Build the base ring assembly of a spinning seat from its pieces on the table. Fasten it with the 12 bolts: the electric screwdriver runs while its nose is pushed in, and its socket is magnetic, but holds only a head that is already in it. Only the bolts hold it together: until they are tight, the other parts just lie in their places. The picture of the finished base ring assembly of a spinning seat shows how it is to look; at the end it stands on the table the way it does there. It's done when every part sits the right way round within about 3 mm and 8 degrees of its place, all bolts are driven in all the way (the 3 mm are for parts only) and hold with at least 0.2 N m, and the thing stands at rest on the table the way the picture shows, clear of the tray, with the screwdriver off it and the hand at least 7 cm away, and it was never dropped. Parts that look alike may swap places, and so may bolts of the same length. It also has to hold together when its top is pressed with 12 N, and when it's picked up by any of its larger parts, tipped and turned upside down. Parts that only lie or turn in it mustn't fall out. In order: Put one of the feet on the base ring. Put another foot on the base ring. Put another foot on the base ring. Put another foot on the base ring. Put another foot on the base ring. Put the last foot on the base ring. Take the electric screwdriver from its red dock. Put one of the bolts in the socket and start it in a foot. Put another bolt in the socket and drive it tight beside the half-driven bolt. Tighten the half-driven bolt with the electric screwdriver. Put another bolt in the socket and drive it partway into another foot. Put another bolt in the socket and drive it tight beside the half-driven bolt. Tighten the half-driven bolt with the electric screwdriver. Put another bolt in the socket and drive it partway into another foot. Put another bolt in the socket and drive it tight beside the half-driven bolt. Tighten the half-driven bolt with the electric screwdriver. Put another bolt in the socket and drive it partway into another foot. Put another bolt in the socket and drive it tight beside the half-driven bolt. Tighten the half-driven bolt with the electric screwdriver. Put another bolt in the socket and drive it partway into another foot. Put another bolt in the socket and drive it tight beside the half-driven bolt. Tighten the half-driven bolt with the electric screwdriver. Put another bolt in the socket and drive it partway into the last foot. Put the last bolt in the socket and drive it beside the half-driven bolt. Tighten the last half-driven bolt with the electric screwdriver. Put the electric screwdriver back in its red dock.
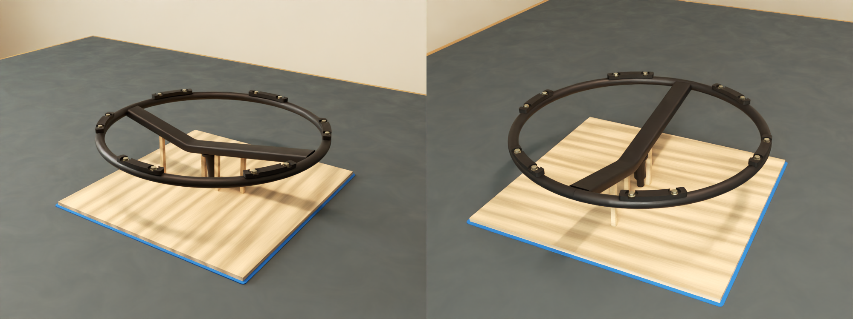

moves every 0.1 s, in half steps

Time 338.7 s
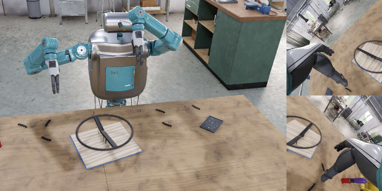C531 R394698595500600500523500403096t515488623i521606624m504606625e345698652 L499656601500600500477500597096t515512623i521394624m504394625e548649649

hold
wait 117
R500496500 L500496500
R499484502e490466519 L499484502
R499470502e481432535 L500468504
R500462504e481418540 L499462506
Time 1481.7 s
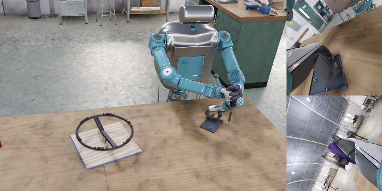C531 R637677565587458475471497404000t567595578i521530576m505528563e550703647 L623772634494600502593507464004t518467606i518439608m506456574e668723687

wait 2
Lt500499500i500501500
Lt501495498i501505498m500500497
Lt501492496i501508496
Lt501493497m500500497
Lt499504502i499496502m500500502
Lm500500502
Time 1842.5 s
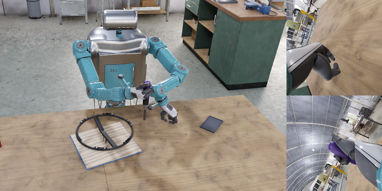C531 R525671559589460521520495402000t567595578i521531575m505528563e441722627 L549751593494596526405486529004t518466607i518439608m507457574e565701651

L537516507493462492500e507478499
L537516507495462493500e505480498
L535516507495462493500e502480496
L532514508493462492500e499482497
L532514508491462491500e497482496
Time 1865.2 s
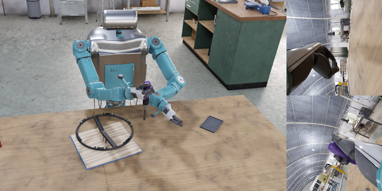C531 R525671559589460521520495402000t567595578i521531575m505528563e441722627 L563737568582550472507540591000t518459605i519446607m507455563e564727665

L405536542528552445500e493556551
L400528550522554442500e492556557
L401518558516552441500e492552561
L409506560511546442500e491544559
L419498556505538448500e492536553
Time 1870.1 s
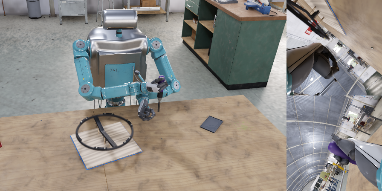C531 R544683597589460521521494402000t567595578i521531575m505528563e431723624 L526740587569497428572489569000t518459606i519447607m507455563e561745687

R453510477
R454514480
R471518487
R488516493e490514506
R497512496
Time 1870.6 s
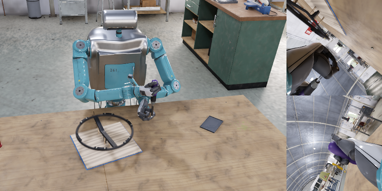C531 R536687593589460521521494402000t567595578i521531575m505528563e423727624 L526740587569497428572489569000t518459606i519447607m507455563e561745687

L500498500
hold
hold
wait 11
R502502501
R502508501
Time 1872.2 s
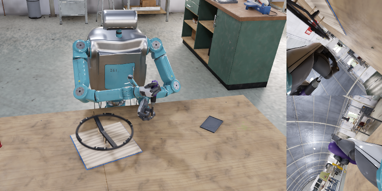C531 R536688593589460521521494402000t567595578i521531575m505528563e423728625 L525740587569497428572489569000t518459606i519447607m507455563e561745687

R502512501
R502514501
R504516502
R503516499
R501516498
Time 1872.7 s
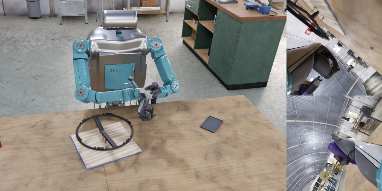C531 R537691593589461522521493402000t567595578i521531575m505528563e424730627 L526740588569497428572488569000t519459606i519447607m507455563e561745687

R500506500
R499496502
R496488503
R496488500 L500496500500500500500
R496488500 L500498500
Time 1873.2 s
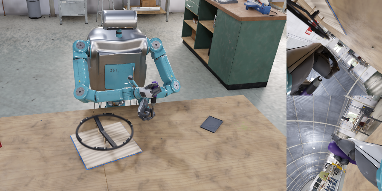C531 R537689593589461522521494402000t567595578i521531575m505528563e423728625 L525739587569496428572489569000t519459606i519447607m507455563e561745687

R497484501
R499482502
R500486500
R500492500
hold
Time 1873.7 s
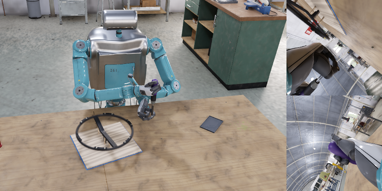C531 R536686593589460521521494402000t567595578i521531575m505528563e423726624 L525739587569497428572488569000t519459606i519447607m507455563e561745687

hold
hold
Lt499496498
hold
hold
hold
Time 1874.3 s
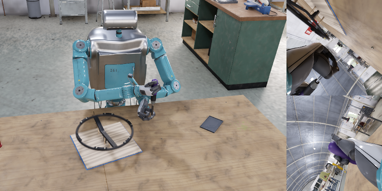C531 R536686593589460521521494402000t567595578i521531575m505528563e423726624 L525740587569497428572488569000t518459606i519446608m507455563e561745687

L500500500500504500500
R501502498 L500502500498516499500
L502502501496528498500
R503502499 L502500501498534499500
R502502501 L502498501498536499500
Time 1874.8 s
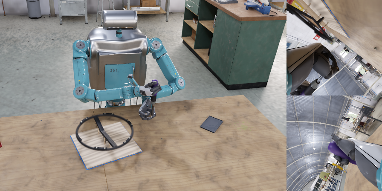C531 R537687593589460521521494402000t567595578i521531575m505528563e423726624 L525740587553495415584489553000t518459606i519446608m507455563e570741690

R500502500 L502498501498536499500
R500502500 L502500501496536498500
R500502500 L502500501496536498500
L504500502498532499500t501496497
R500500500 L502498501500520500500
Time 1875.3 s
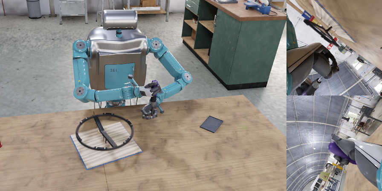C531 R537688593589460521521494402000t567595578i521531575m505528563e423727625 L524740587525493403596488526000t518459606i519446608m507455563e581733695

L500498500
hold
hold
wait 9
R500500500
R500504500
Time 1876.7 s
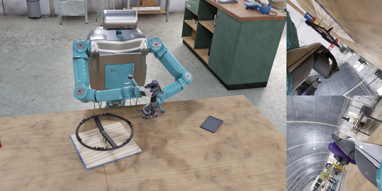C531 R536688593589460521521494402000t567595578i521531575m505528563e423727625 L524740587523493403596488524000t518459606i519447607m507455563e581733695

R501508498
R503512499 Lt501496498
R504514502
R504518502
R503518499 L500496500498500499500
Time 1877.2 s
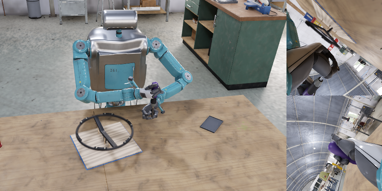C531 R537691593589460522521493402000t567595578i521531575m505528563e424730627 L524741587524493403596488524000t519459606i519447607m507455563e581733695

R501516498
R497506501
R497496501
R497490501 Lt498496497
R496488500
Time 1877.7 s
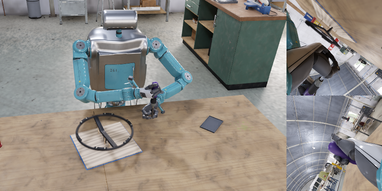C531 R537690592590461522521493402000t567595578i521531575m505528563e424729626 L524740587523492403596488524000t520459606i519447607m507455563e581733695

R496488500
R497486501
R500484500
R502486501
R500490500
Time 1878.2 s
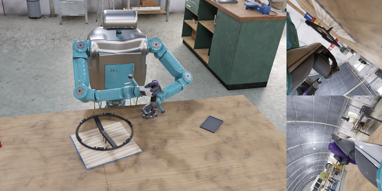C531 R537687592589460521521494402000t567595578i521531575m505528563e423727624 L524739587523492403596488524000t518459606i519446608m507455563e581733695

R500494500 L500504500
hold
hold
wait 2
L500500500500498500500
R500502500 L498500499500486500500
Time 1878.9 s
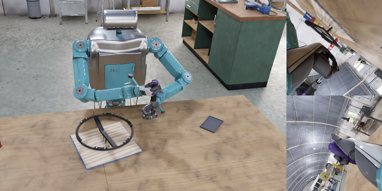C531 R537686592589460521521494402000t567595578i521531575m505528563e423726624 L525740587525492404596488526000t518459606i519446608m507455563e581733695

R500504500 L496500498500472500500
R500504500 L496500498500466500500
R500504500 L497500501500466500500
L499500502500478500500
hold
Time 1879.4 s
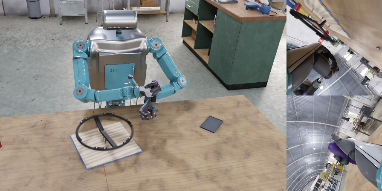C531 R536687592589460521521494402000t567595578i521531575m505528563e423727625 L525740587548492412587488548000t518459606i519446608m507455563e573740692

hold
hold
hold
R500500500
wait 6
R502502501
R501504503
R502508501
R503512499
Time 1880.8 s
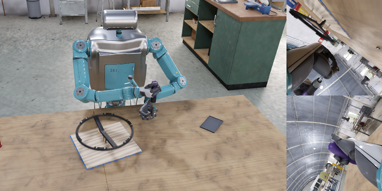C531 R537689592589460521521494402000t567595578i521531575m505528563e424728626 L525740587548492412587488548000t518459606i519446608m507455563e573740692

R504516500
R504518502 L500498500
R502518501
R500516500 Lt500496498
R500506500 L500492500
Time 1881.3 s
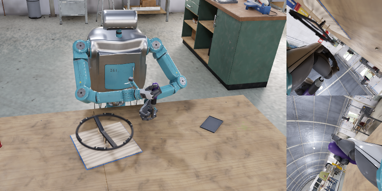C531 R537692593589461522521493402000t567595578i521531575m505528563e425731628 L525741587548493412587488548000t519459606i519446607m507455563e572740692

R498494499
R497488501 Li501504498
R495486502 L500498500t499497499
R496486503 Li500502499m500500501
R498484504 Lt499498499
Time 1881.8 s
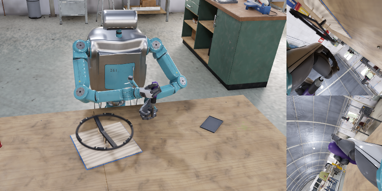C531 R537689592589460521521494402000t567595578i521531575m505528563e424728626 L525739587548492412587488548000t518459606i519447607m507455563e573740692

R499484502 Lm500500502
R500486500
R500490500 L500502500
Lt500498499i500502499
Lt500497498i500503499m500500499
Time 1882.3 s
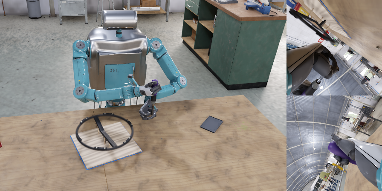C531 R537686593589460521521494402000t567595578i521531575m505528563e423726624 L525740587548492412587488548000t518458606i519448607m507455565e573740692

hold
Lm500500498
hold
hold
hold
hold
hold
Lm500499500
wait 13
L499502502
L500506504
L494508511
L490510519
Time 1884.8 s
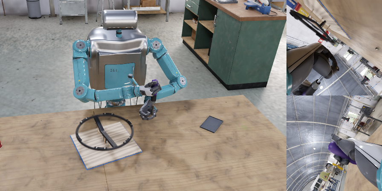C531 R537686593589460521521494402000t567595578i521531575m505528563e423726624 L525741588548493412587488548000t518458606i519448607m507455563e572740693

L484508530502500501500
L484506537504500505500
L489500537509498509500
L495494531514498517500
L500490525518498521500
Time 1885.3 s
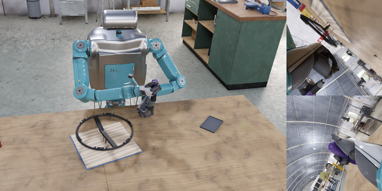C531 R536686593589460522521494402000t567595578i521531575m505528563e423726624 L521742596548501413587491548000t518458606i519448607m507455563e573741697

L506486519522498526500
L509484516526496528500
L512484516526496528500
L510484515526496528500
L510482515525496529500
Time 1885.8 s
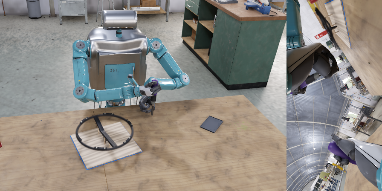C531 R537686593589460521521494402000t567595578i521531575m505528563e423726624 L524739601547533418587502550000t518458606i519448607m507455563e577737696

L510482515525496529500
L512484516526498528500
L512484516526498528500
L512484516525496529500
L512484516525496529500e525468495
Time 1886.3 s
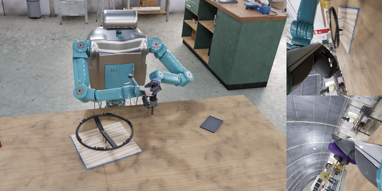C531 R537686593589460521521494402000t567595578i521531575m505528563e423726624 L526736606536562430583513554000t518458606i519448607m507455563e583730694

L512484516526498528500
L513486514526498528500
L513486514526496528500
L513486514525496529500
L515488515525496529500
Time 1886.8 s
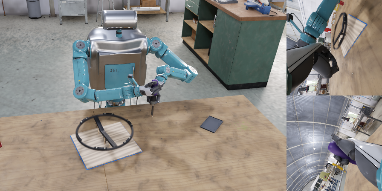C531 R536686593589460521521494402000t567595578i521531575m505528563e423726624 L529733611518583448577521561000t518458606i519448607m507455563e589723694

L515488515526498528500
L513488514526498528500
L514488512526496528500
L516488513525496529500
L513488514522498526500
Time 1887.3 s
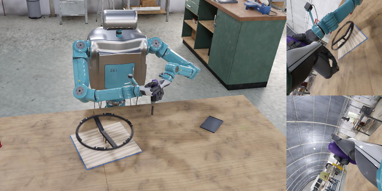C531 R536686593589460521521494402000t567595578i521531575m505528563e423726624 L532730615496595469568525568000t518458606i519448607m507455563e593717697

L511492513520498522500
L510494507515498515500
L507498504510498510500
L504498502
L502498501501500503500
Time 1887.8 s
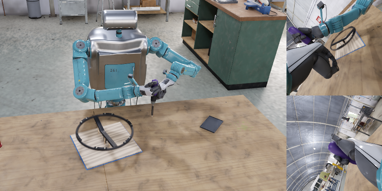C531 R537686593589460521521494402000t567595578i521531575m505528563e423726624 L533729618483597480564526572000t518458606i519448607m507455563e594715699

hold
hold
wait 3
B499498500
B497489500
R499498502 L497500501 B493476500
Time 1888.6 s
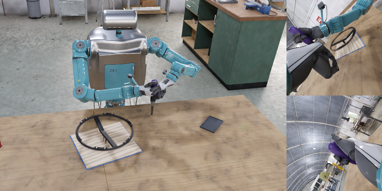C531 R535687593589460522521494402000t567595578i521531575m505528563e421726624 L532729618483596480564527572000t518458606i519448607m507455563e593715699

B489464499
B486454499
B484447499
B483443499
B483443499
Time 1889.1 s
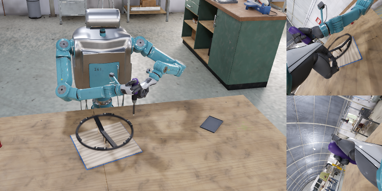C531 R507686594589460521520494402000t567595578i521531575m505528563e394726625 L504729619483596480564526572000t518458606i519448607m507455563e565716700

B484446500
B486452500
B489461499
B492471499
B495484500
